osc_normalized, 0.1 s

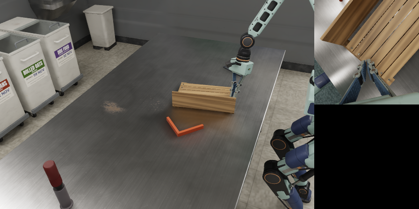R 424 43 42, 7 22 -97, 92 -40 -3, 6. Base. Camera 192 1237 859, 41 -70 -59, -88 -46 -6

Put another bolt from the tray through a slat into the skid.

[0.005, -0.004, 0.002, -0.021, -0.017, 0.000, 1.00, 0.000, 0.000, 0.000]
